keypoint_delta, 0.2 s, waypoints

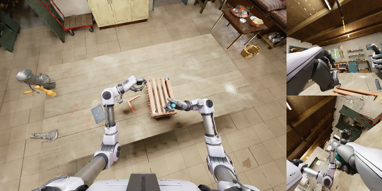R 133 529 101, -68 -18 -71, -71 -8 70, 0, tips 65 96 79, 21 36 75, 5 32 69, -11 32 67, -28 44 74. L 10 551 282, 85 51 8, -38 73 -57, 1, tips 16 -35 108, 22 -59 110, 5 -44 74, -11 -40 66, -27 -38 59. Base. Head 0 69. Camera 869, 0 93 36, 100 0 0

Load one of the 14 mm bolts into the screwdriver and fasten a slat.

R501507501505498497499497504t499499501i500501494m500503495r500502496l500501497 L500499500498504497501498503t500499500i500500500m500500500r500500499l500500500 B500501500
